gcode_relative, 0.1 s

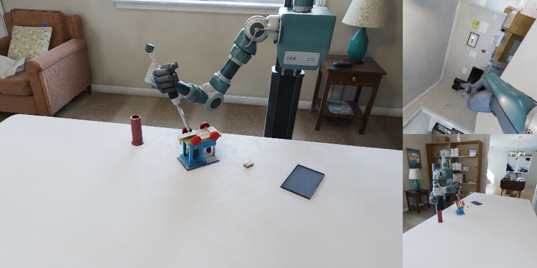R 495 -386 335, 33 88 35, 93 -36 2, 0, tips 35 65 102, 21 41 65, 5 39 66, -10 35 65, -22 30 63. Base. Camera 1397 -190 662, -85 -13 -51, -15 99 1

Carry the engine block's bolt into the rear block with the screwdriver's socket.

G91 G1 X0.1 Y1.7 Z5.6
M100 (thumb) 0.3 -1.0 0.1
